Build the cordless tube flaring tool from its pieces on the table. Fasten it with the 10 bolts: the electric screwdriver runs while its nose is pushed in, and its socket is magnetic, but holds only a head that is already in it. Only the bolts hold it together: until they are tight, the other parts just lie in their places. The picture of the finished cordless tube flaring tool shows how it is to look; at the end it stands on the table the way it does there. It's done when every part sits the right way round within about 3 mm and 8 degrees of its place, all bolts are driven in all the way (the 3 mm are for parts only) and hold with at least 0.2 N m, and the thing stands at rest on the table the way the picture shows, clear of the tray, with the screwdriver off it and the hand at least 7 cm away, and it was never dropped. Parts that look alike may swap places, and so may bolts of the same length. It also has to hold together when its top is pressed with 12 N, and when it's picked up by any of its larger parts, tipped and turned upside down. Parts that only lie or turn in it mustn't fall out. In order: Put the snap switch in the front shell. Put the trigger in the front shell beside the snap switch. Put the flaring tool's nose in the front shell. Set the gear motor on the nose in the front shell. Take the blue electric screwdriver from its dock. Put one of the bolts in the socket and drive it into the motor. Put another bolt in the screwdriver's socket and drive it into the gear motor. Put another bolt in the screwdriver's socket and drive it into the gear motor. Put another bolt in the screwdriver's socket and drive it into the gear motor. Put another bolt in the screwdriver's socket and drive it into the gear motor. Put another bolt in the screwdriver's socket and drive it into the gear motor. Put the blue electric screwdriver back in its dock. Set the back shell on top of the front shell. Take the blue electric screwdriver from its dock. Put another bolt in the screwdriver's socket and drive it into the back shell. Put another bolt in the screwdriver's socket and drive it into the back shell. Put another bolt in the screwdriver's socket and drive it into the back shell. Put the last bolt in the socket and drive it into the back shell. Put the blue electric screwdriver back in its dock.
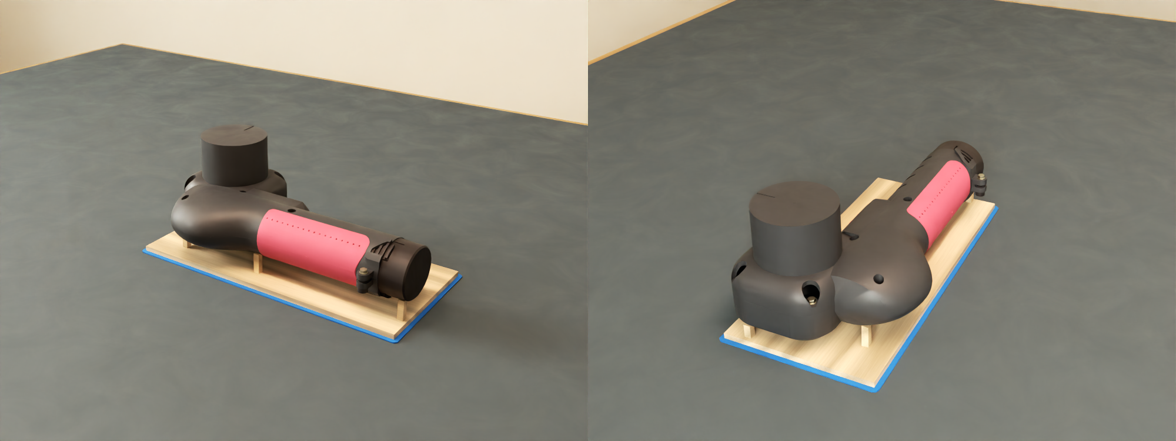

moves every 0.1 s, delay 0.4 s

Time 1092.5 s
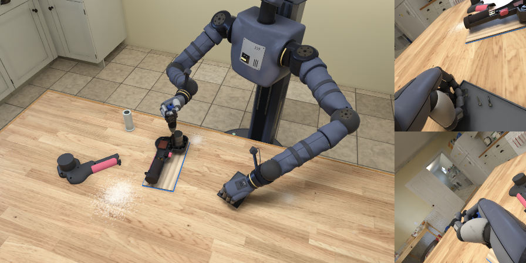C544 R478693457525506403403495475000t535565602i520539568m506537569r491531565l479529565e471722581 L532754416487598516595508529000t518462606i520449608m506457570r490460562l479461556e629681446

R502500499 Lt502487492m500500497l500499498
R502500500 Lm500499498r500499498
R501500502i500506485 Lt502487491m500499498l500499499
R500501502 Lm500499499r500499499
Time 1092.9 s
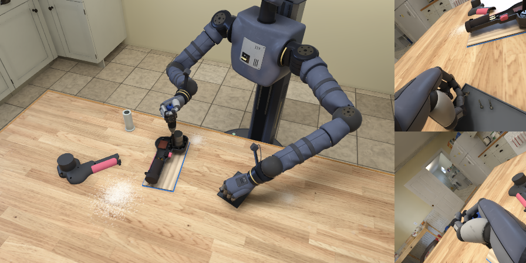C544 R478693457525506403403496475000t535565602i520539568m506537569r491531565l478529565e471721580 L531751417487598516595508529000t518461606i520449608m507456566r490459559l479460553e630680446

R499502502 Lr500499499l500499499
R499504501
R499507501m499507483l500510484
R500507500
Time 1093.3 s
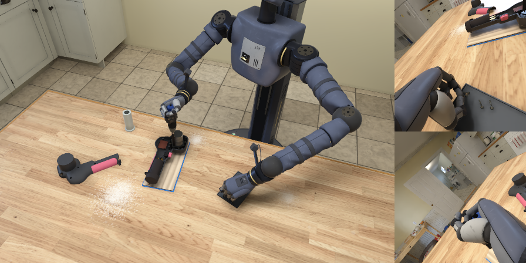C544 R478693457525507403403495475000t535565602i520539568m506537569r491531565l478529565e471721580 L531751417487598516595508529000t518461606i520449608m507456563r490458557l478459551e630680447

R499506500
R499506501
R499506501
Rm500507483
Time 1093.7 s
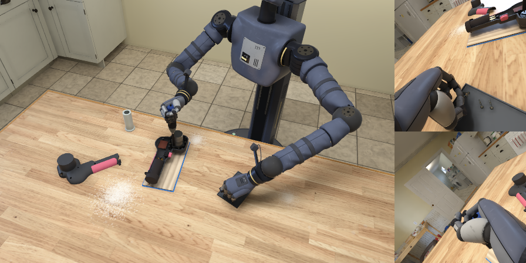C544 R478694457525506403403495475000t535565602i520539568m505537569r491531565l478529565e471722581 L531751417486598516595508529000t518461606i520449608m507455563r490458556l478458551e630680446

hold
R498507501
Lt502486491
hold
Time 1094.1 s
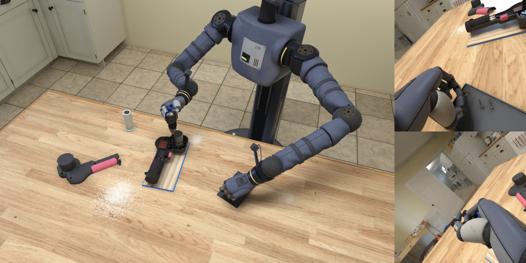C544 R479694457525507403403495474000t535565602i520539568m505537569r491531565l479529565e471722581 L531751417486598516595509529000t518461606i520449608m507455563r490458556l478458551e630680446

hold
hold
R498507500
hold
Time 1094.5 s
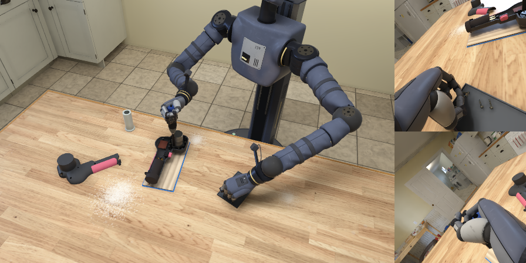C544 R479694457525507403403495474000t535565602i520539567m505537569r491531565l479529565e471722581 L531751417486598516595509529000t518461606i520449608m507455563r490458556l478458551e630680447

Li502512491
hold
hold
hold
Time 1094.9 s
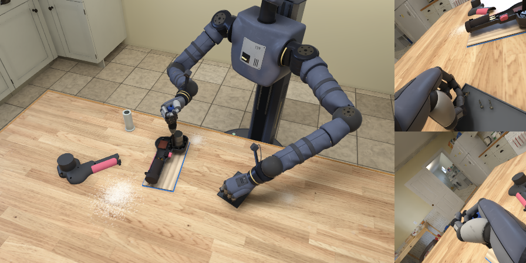C544 R479695457525507403403495474000t535565602i520539568m505537569r491531565l479529565e471722581 L531751417486598516595509529000t518461606i520449608m507455563r490458556l478458551e630680447

hold
hold
hold
hold
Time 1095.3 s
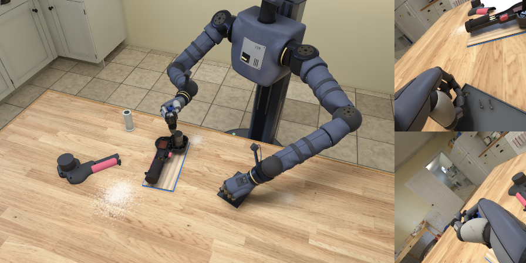C544 R479695457525507403403495474000t535565602i520539568m505537569r491531565l479529565e471722581 L531751417486598516595509529000t518461606i520449608m507455563r490458556l478458551e630680447

hold
hold
R499505501 Li502512492
R499505502e500501503
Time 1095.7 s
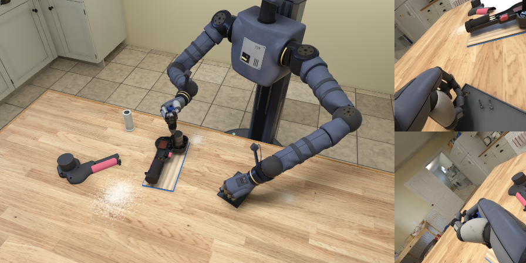C544 R479695457525507403403495474000t535565602i520539568m505537569r491531565l479529565e471722581 L531751417486598516595509529000t518461606i520449608m507455563r490458556l478458551e630680447

hold
R498505501
hold
hold
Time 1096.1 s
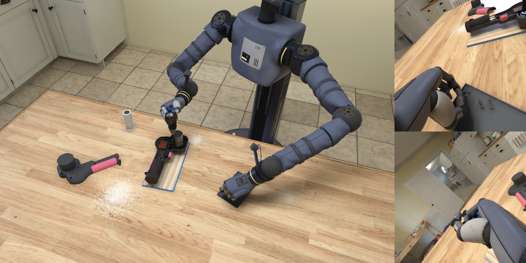C544 R479695457525507403403495474000t535565602i520539567m505537569r491531565l479529565e471722581 L531751417486598516595509529000t518461606i520449608m507455563r490458556l478458551e630680446

hold
R499505500
Lt502486490
Rl500511484
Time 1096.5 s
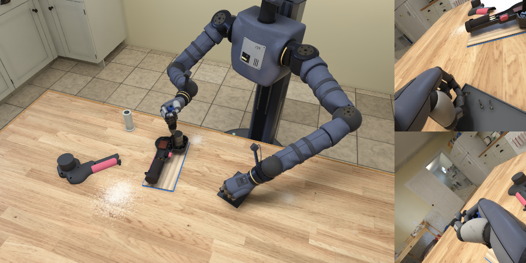C544 R478695457525506403403495474000t535565602i520539567m505537569r491531565l479529565e471722581 L531751417486598516595509529000t518461606i520449608m507455563r490458556l478458551e630680447

hold
R499505500
hold
Ri499506486
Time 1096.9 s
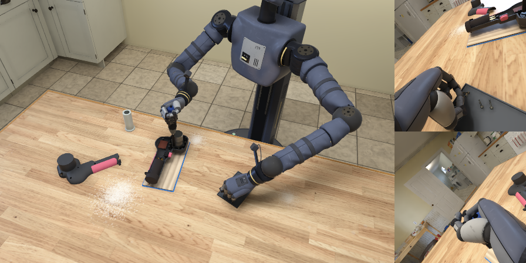C544 R479695457525507403403495475000t535565602i520539568m505537569r491531565l479529565e471722581 L531751417486598516595508529000t518461606i520449608m507455563r490458556l478458551e630680446

hold
R498505500
hold
hold
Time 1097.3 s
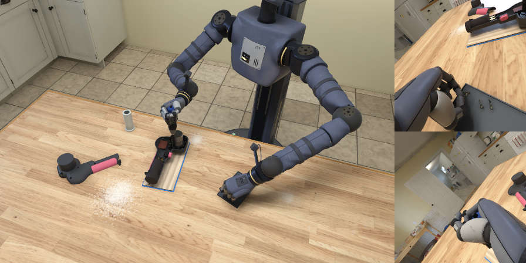C544 R479695457525507403403495475000t535565602i520539568m505537569r491531565l479529565e472722581 L531751417486598516595509529000t518461606i520449608m507455563r490458556l478458551e629680446

R499505501
Rm500507483
hold
R499505501i500506486
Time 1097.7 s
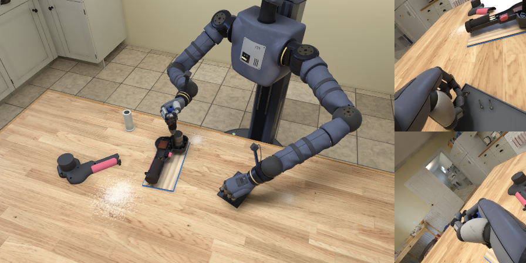C544 R478696457525507403403495475000t535565602i520540568m505537569r491531565l479529565e472722581 L531751417486598516595509529000t518461606i520449608m507455563r490458556l478458551e629680446

Rl499510484
R499506502
Rt499504497
hold
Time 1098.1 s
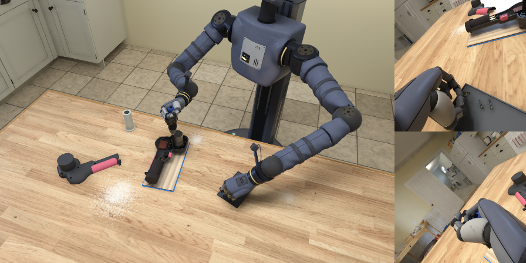C544 R479696457525507403403495474000t535565602i520539568m505537569r491530565l479529565e472722581 L531751417486598516595509529000t518461606i520449608m507455563r490458556l478458551e630680447

hold
hold
hold
hold
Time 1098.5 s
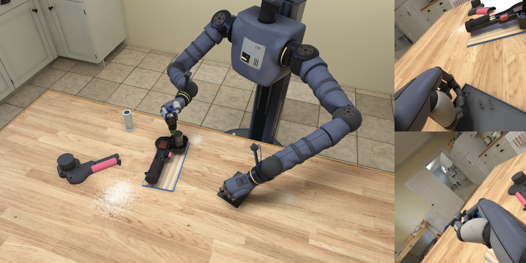C544 R479696457526507404404495474000t536565601i520539568m505537569r491531565l478529565e472722582 L531751417486598516595508529000t518461606i520449608m507455563r490458556l478458551e630680447

hold
hold
R499506501 Li502511493
hold
hold
Rr498511490
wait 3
Rl500511484
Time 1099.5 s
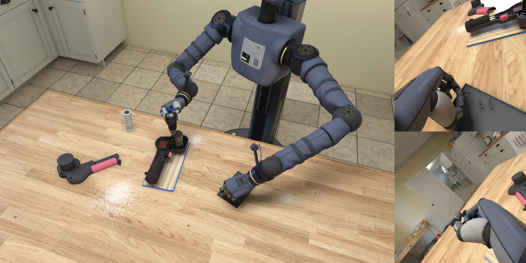C544 R479696457525507404404495474000t536565601i520539568m505537569r491531565l478529565e472722581 L531751417486598516595509529000t518461606i519449608m507455563r490458556l478458551e629680446

hold
hold
Rt498504498i500506485
hold
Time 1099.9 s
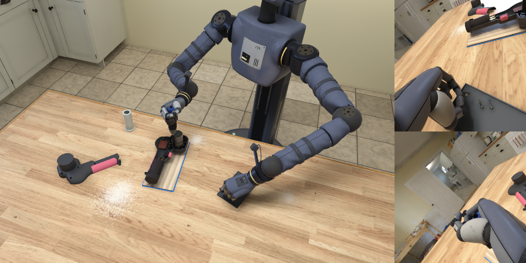C544 R479696457525507404404495474000t536565601i520539568m505537569r491530565l479529565e472722581 L531751417486598516595509529000t518461606i519450608m507455563r490458556l478458551e629680446

Lt502487493i503511492
hold
Rr499512490
Lt502489494i502509493
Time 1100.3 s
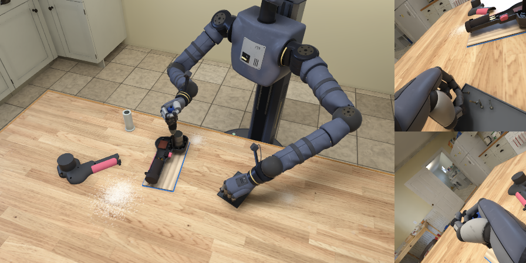C544 R479696457525507404404495474000t536565602i520539568m505537569r491530565l479529565e472722581 L531751417486598516595509529000t518460605i520451607m507455563r490458556l478458551e629680446

Lt502490495i502508494r500500501l500500501
Lm500500501
R499505501 L499500501i502509493l501500501
R498500501 L497497503501497501500
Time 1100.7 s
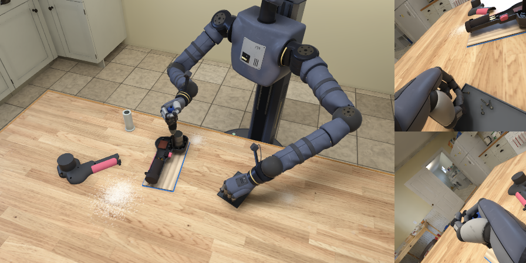C544 R479696457525507404404495474000t535565602i520539568m505537569r491531565l479529565e472722581 L531751417486598516595509529000t517459605i519451608m507455563r490458556l478458551e630680446

R498493501e497496499 L495494506503494501500
R498486501l499510484 L494490510506491502500
R498480501m500507482e493489495 L491486514508488502500
R500475500 L489482519510485503500
